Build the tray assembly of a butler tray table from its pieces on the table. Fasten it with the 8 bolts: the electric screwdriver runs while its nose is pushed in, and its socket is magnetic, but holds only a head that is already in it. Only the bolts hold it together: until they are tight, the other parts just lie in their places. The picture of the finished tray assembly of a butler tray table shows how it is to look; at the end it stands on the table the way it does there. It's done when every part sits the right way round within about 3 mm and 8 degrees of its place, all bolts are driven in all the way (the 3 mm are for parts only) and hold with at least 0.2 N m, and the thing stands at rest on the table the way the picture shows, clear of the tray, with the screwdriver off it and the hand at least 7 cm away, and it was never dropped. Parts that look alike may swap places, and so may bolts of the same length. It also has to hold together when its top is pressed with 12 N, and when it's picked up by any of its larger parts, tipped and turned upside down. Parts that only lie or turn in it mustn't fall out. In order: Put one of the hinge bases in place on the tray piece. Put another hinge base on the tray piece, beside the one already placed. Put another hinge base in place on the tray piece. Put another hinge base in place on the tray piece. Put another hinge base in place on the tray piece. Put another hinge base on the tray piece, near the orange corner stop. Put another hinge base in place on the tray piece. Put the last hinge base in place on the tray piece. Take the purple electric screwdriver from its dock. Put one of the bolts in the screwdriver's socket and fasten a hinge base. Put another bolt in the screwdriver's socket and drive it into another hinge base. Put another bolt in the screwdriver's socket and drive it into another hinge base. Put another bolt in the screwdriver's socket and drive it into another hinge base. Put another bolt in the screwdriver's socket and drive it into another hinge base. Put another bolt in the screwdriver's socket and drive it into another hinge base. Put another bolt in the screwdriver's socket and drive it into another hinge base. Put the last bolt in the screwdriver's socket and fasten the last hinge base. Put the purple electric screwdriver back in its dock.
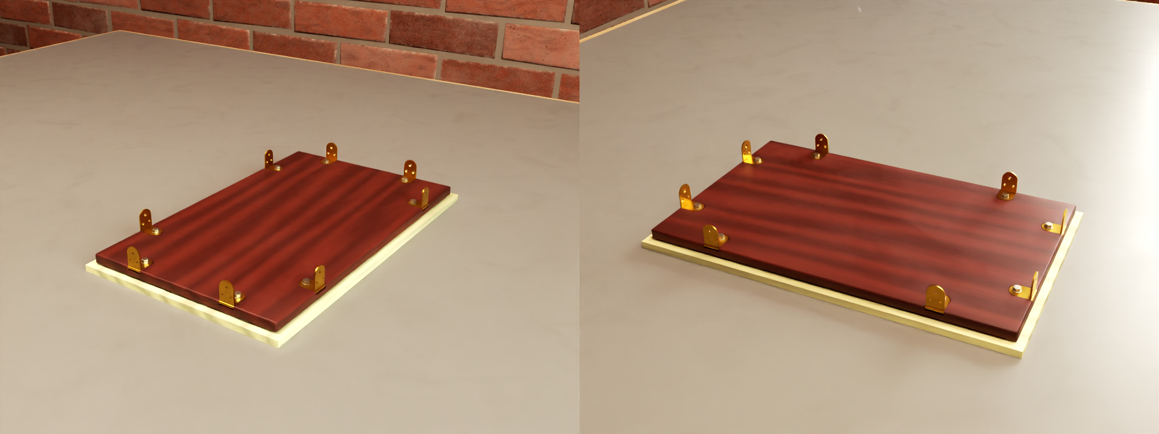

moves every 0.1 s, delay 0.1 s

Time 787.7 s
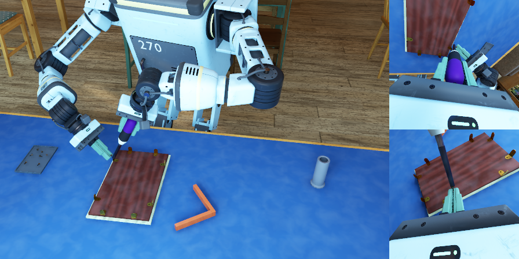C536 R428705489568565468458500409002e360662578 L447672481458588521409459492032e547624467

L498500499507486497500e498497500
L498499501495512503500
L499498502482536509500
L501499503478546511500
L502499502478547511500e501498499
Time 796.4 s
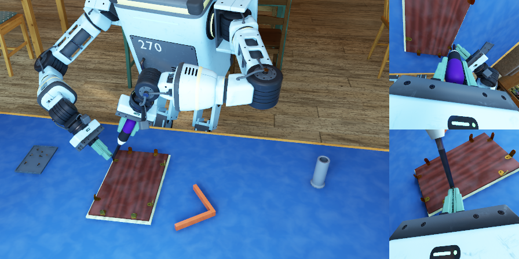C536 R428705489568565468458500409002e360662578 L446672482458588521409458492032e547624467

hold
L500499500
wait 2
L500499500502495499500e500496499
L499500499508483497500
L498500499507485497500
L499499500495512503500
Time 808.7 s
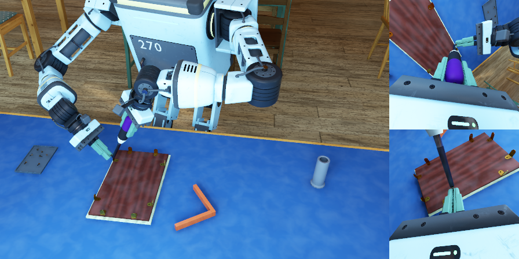C536 R428705489568565468458500409002e360662578 L447671482459589520446459573032e546622466

L503491498513474495500
L503492498513473495500e504495499
L502495499510480496500
L501497500505490498500
hold
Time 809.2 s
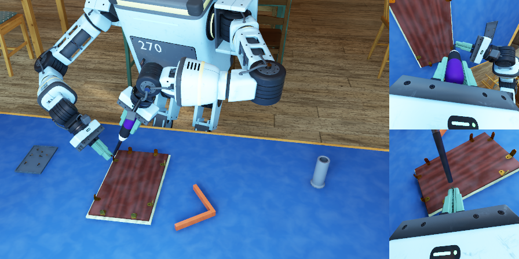C536 R428705489568565468458500409002e360663578 L448668481458588521420453538032e548621466

hold
hold
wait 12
L499501500
L497505501
L496507501
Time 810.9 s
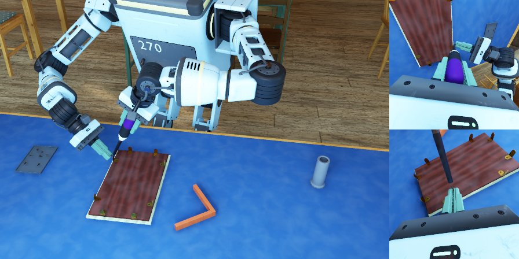C536 R428705489568565468458500409002e360662578 L448668481458588521420453537032e548621466

L497506501
L498505502504492498500
L498504502511476495500
L498504501517464492500e498500500
L498502500520459491500
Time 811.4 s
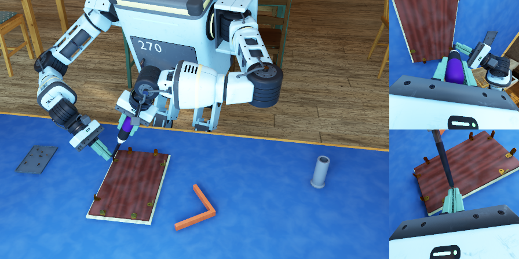C536 R428706490568566468458500409002e360662578 L446671482458588521412455513032e547622466

hold
L499502501495510503500
L499501502482536509500
L500502503478546511500e499499500
L500502502478548511500
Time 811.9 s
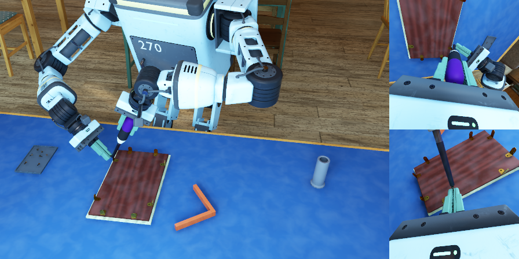C536 R428706490568566468458500409002e360662578 L446671482458589520413455519032e546622466

L501503501478548511500
L500503500480545510500
L499501500484536508500
L498499500493515504500
L498498501507485497500e500497500
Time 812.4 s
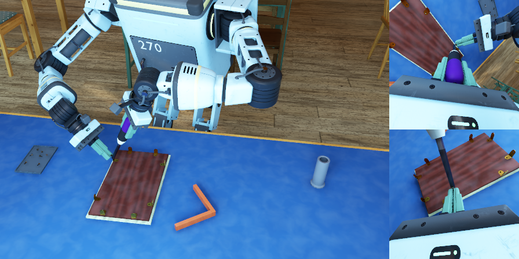C536 R428705489568565468458500409002e360662578 L446672481459589520461463584032e546623466

L499498502519462493500
L500499501523454491500
L500500501523452491500e502500500
L499498500523452491500
L499498500518461493500
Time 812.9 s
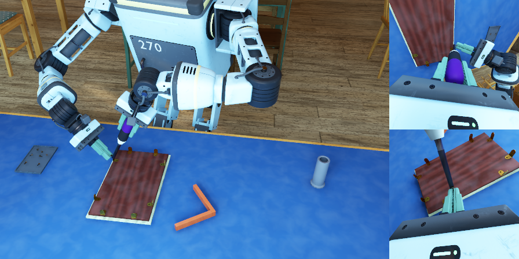C536 R428705489568565468458500409002e360662578 L446672482459589521413455522032e546622466

L500498499509480497500
L500499500503494500500
hold
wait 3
L500498500
hold
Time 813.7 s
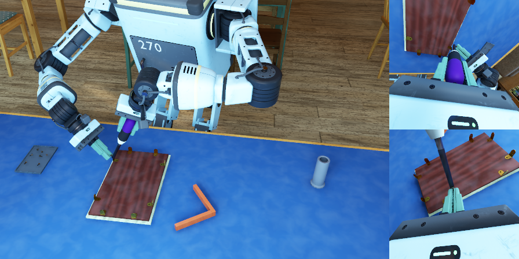C536 R428705489568565468458500409002e360662578 L446672482459589521409459492032e546623466

hold
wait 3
L500499500502496500500
L499499499507485498500
L497499499508484498500
L497499500496508503500e498498499
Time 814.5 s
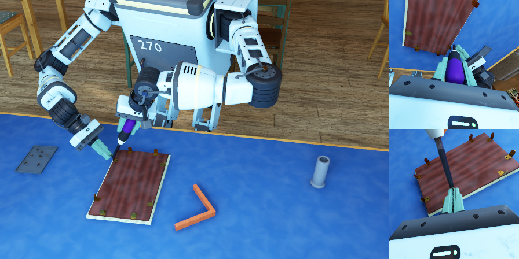C536 R428705489568565468458500409002e360662578 L446672482459589521410463478032e546623466

L497498502483534509500
L499498503478546512500
L500498503478549513500e502500501
L501499502478549513500
L501499500479546512500
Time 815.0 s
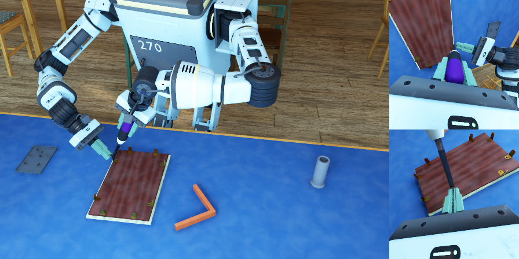C536 R428705489568566468458500409002e360662578 L446672482459589520425455549032e545622466

L501500499482540510500
L499499498489524507500
L498499498504492500500e500498500
L497498499516465493500
L497497500522454491500
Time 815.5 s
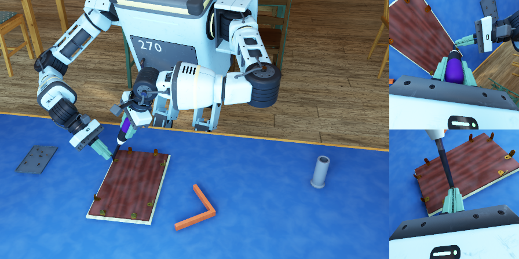C536 R428705489568565468458500409002e360662578 L446672481460589521447459574032e545622466

L498498501523452491500
L499498501523452492500e503499500
L500499501521454492500
L500499500518460493500
L499498500511475496500
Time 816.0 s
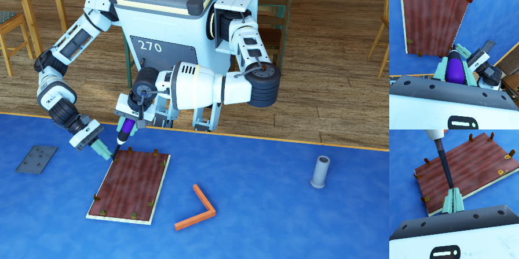C536 R428705489568565468458500409002e360662578 L446672482459589521409461490032e545622466

L499499500497508503500
L499499500484535510500
L499500501479545512500e502500500
L499499501477548512500
L499499501478548512500
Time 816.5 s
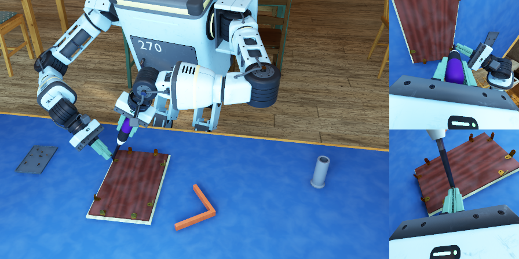C536 R428705489568566468458500409002e360662578 L446672482460589520416455530032e545622466

L500499501481543511500
L500499502489525507500e502499501
hold
hold
hold
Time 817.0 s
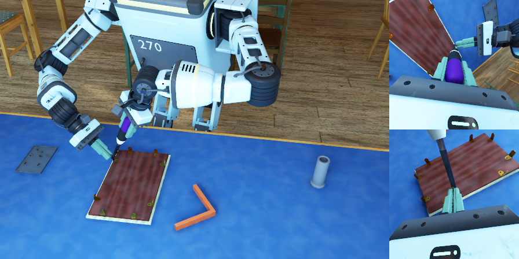C536 R428705489569565468458500409002e360662578 L446672482460590518447461575032e545622466

hold
L500498501
L500497501
hold
hold
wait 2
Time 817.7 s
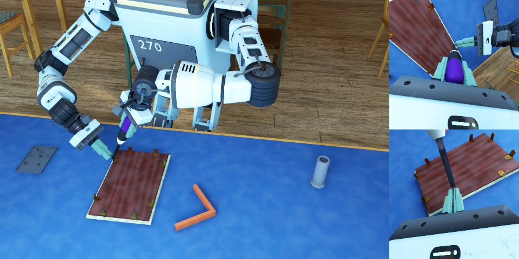C536 R428705489568565468458500409002e360662578 L446672482460590519447460575032e545622466

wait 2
L500498501
L501496500
L502493499504495501500
L503491498509483498500
L504491497512475496500
L504493497513473495500
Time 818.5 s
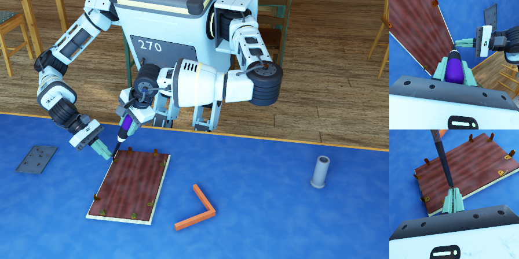C536 R428705489568565468458500409002e360662578 L447669481459589520435456561032e546621466

L504496498511478496500
L502497499506489498500
L501499500501497499500
hold
hold
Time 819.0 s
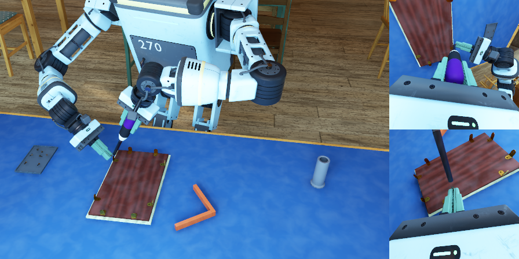C536 R428705489568565468458500409002e361662578 L448668481458589520420454537032e548621467

L500499500
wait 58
L498500501e498497499
L495501503
L493501503
R500499500 L495502502
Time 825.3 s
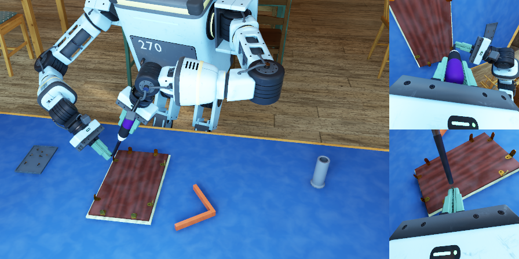C536 R428705489568566468458500409002e360662578 L447668481458589520420454538032e547620466

L497503501505491498500
L498503501513474495500
L498502500518463492500
L498501500520459491500e499498500
L498501500511478495500
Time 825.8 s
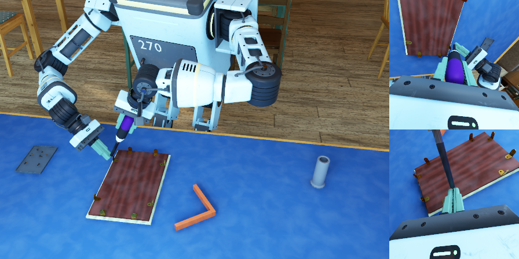C536 R428705489568566468458500409002e360662578 L445669482458588521409458494032e545621466

L499500502493514504500
L500501503481539509500
L501501502477547511500
L501501501477549511500e500500500
L501501500477549511500
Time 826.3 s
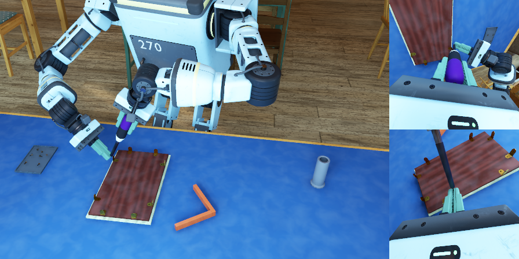C536 R428705489568566468458500409002e360662578 L445670482458589520420454539032e545621466

L500501499480544510500
L499500499484535508500
L498499500494512503500
L499499502509481496500e498497499
L499500502519460492500
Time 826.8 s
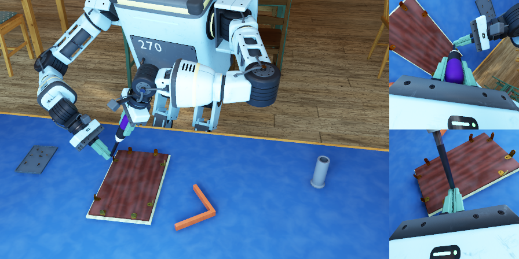C536 R428705489568566468458500409001e360662578 L445670482459589520457462582032e545622466

L500500501523453490500
L500500500523452490500e501499500
L500501500523452490500
L500500500518464492500
R500499500 L500500500509482496500
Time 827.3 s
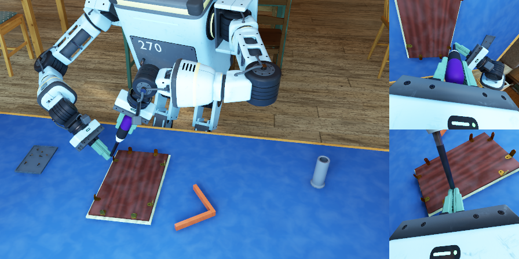C536 R428705489568566468458500409001e360662578 L445670482458588520410457502032e545621466

hold
hold
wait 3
L501498500
hold
hold
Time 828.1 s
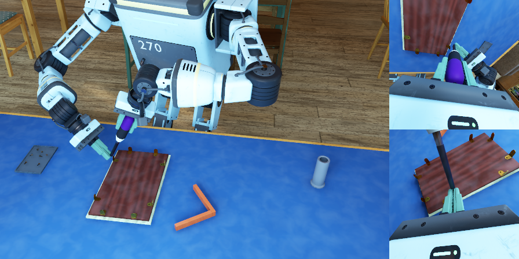C536 R428705489568565468458500409002e360662578 L445670482458588520409458492032e546621466

hold
hold
hold
hold
hold
L501498500
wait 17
R500501500500500500514
R500501500500500500507
R500500500
R497498501 L500497500
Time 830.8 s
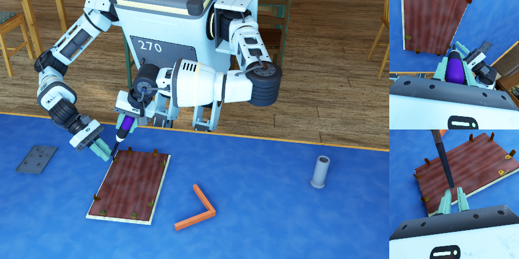C536 R428705489569565468458500409013e360662578 L445669482458588520409459492032e546621466

R492497503500500501500 L501496500500501499500
R483497505498497504500 L498495504497504497500
R474497505496493509500 L493496508494508494500
R463500505494487515500 L485499515490512490500
R456504505492482520500e487479498 L480502520488515487500e447481500
